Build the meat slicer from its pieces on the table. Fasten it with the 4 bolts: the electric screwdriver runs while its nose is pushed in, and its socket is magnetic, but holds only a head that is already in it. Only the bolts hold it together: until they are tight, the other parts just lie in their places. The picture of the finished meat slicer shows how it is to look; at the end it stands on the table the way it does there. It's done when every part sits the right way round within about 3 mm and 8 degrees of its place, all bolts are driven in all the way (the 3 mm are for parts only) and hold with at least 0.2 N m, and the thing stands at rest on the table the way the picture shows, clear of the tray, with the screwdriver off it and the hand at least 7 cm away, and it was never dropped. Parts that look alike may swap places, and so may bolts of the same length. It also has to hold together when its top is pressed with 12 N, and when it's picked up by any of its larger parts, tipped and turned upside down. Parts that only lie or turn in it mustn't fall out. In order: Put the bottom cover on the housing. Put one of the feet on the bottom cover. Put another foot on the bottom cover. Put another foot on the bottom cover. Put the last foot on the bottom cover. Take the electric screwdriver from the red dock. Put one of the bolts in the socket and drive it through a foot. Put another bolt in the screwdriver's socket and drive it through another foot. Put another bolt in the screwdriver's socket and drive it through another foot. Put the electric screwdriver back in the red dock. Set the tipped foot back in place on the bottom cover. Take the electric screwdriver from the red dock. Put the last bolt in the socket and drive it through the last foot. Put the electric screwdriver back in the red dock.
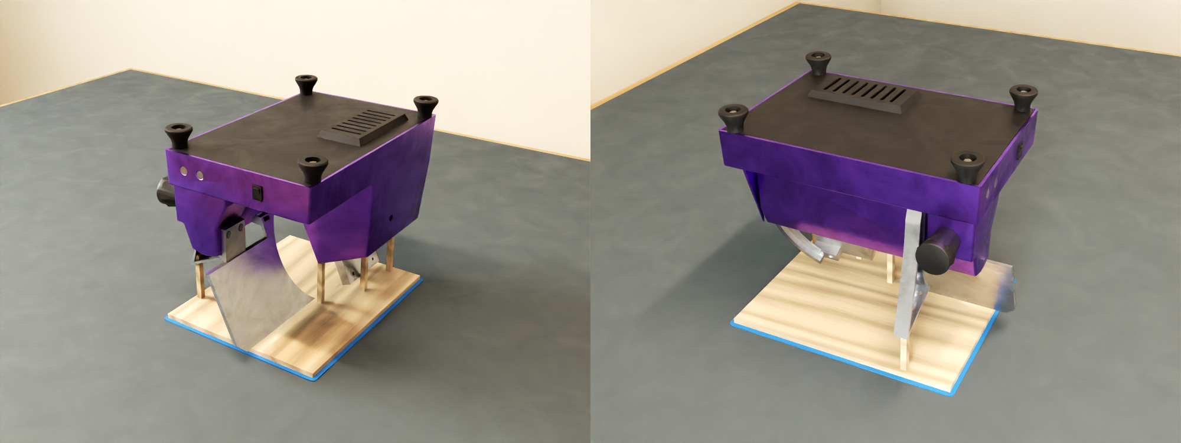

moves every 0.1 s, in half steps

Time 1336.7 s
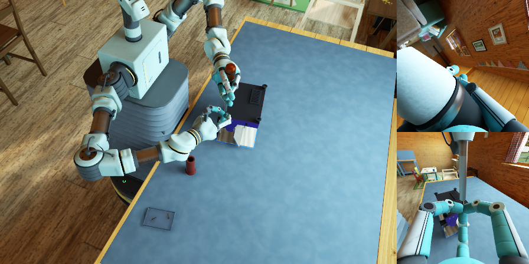C552 R526731450569512572558550436000t500493633i506504633m493504632e416724394 L528689431518503402598499517020t500477638i512489654m487493655e508658554

R506494503m510494493 L500500504498494500500t504487490
R505494508 L504500504500488500500t504487490i504505501m499508499
R499494510 L504498504500484500500t504486488i503505501e466488477
R493494511i492494493 L504498504500480500500t504485488
R491496509 L505498506500480500500t504486489i502505500e466490477
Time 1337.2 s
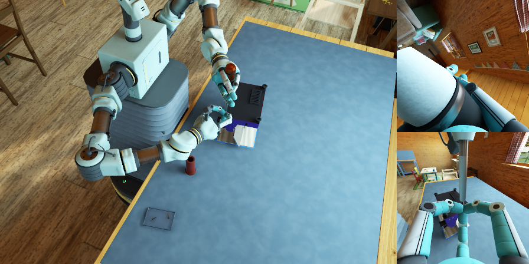C552 R527731451569512571558550436000t500493632i506504632m493504632e417723394 L530689431525503403597498525021t500478639i514488655m486493655e502656551

R490496505t500507495i492494492m510494492 L509498507498478500500t504487489i502505500m499508500
R494496501i491493492m511494492 L511498507498480500500t504486488i501505500e472496476
R498496498t500508494i490493491m511494491 L510498505498480500500t504486489m498508499
R500494500 Lt504487490m501510498e482500481
R502494502 L502498504t504486489m505512497
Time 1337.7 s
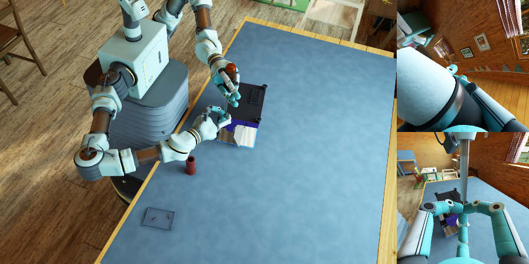C552 R526731450569512572558550436000t500493632i505505632m493504632e416723394 L532689432537504407593499537024t500480640i515487656m482490657e495653548

R502492504 Lt504485488m506513497
R503492506 L498498504498498500500t504485488i500507500m501510498
Lt504485488i499507500m506513496
Lt504485488m500510498
Lt504485488i496509498m506513496
